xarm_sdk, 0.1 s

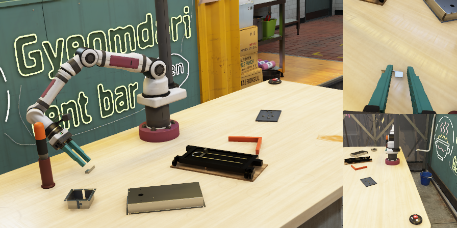R 71 -416 45, 62 36 -70, 50 -87 0, 29. Camera 1545 -1274 748, -72 63 -31, 67 74 -7
arm.set_servo_cartesian([71.3, -415.7, 45.3, -179.9, -45.5, 29.9])
arm.set_gripper_position(306)

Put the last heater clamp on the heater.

arm.set_servo_cartesian([69.4, -416.2, 35.2, -179.7, -47.8, 29.9])
